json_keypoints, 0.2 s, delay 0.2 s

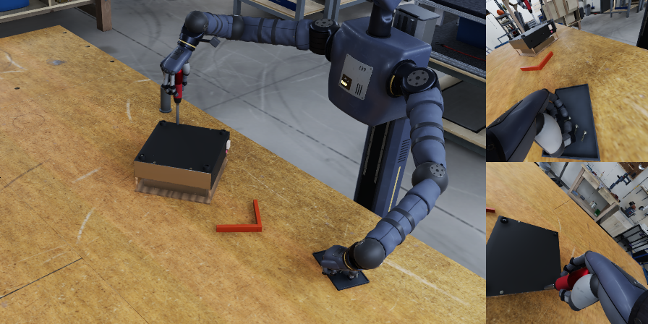R 606 -292 243, -8 -2 -100, 97 23 -8, 21, tips 12 29 124, 24 64 124, 6 66 124, -10 44 56, -22 42 51. L 505 441 -1, -27 -5 -96, -17 99 0, 3, tips 18 -34 106, 18 -60 108, 6 -44 74, -10 -41 66, -22 -39 60. Base. Camera 1476 1272 1152, -50 -67 -55, -83 56 6
{"right": {"points": [614.8, -289.2, 362.4, 586.0, -296.6, 244.4, 625.6, -287.3, 241.1], "thumb": [11.7, 29.2, 123.6], "index": [23.8, 64.0, 124.5], "middle": [6.5, 66.1, 124.3], "ring": [-10.2, 43.8, 55.8], "little": [-21.6, 41.5, 50.7]}, "left": {"points": [537.7, 447.0, 113.8, 503.2, 452.1, -1.5, 507.0, 429.9, -1.4], "thumb": [17.9, -34.2, 106.0], "index": [18.2, -59.8, 107.7], "middle": [6.2, -43.5, 73.6], "ring": [-10.3, -40.6, 66.4], "little": [-21.5, -39.0, 59.7]}, "base": [0.0, 0.0, 0.000]}

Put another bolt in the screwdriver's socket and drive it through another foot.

{"right": {"points": [616.2, -290.3, 356.4, 593.3, -296.7, 238.0, 618.7, -291.0, 235.7], "thumb": [21.9, 62.3, 109.7], "index": [21.3, 46.8, 118.7], "middle": [5.7, 49.7, 117.8], "ring": [-10.1, 43.6, 55.6], "little": [-21.2, 41.5, 50.7]}, "left": {"points": [538.0, 446.9, 112.7, 503.3, 452.0, -2.6, 507.0, 430.1, -2.6], "thumb": [16.9, -34.2, 107.0], "index": [18.4, -60.5, 107.7], "middle": [6.1, -43.7, 73.9], "ring": [-10.3, -40.7, 65.9], "little": [-21.3, -38.9, 59.7]}, "base": [0.0, 0.0, -0.001]}
